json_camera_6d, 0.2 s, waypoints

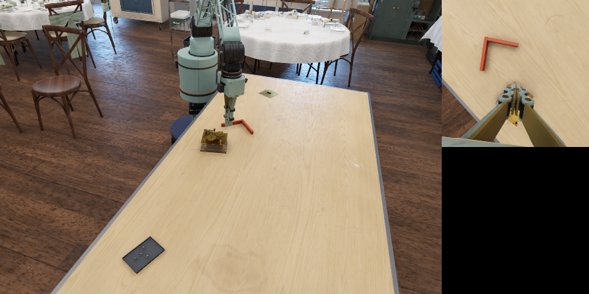R 38 -123 1426, -3 80 60, 42 55 -72, 0. Base. Camera 867, 2 -80 -59
{"arm": {"position": [0.038, -0.123, 1.426], "rotation": [0.908, -0.228, 0.351, 0.418, 0.553, -0.721], "gripper": 0.000}, "base": [0.000, 0.000, 0.000]}

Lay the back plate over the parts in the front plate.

{"arm": {"position": [0.034, -0.131, 1.417], "rotation": [0.945, -0.161, 0.284, 0.323, 0.579, -0.749], "gripper": 0.009}, "base": [0.000, 0.000, 0.000]}
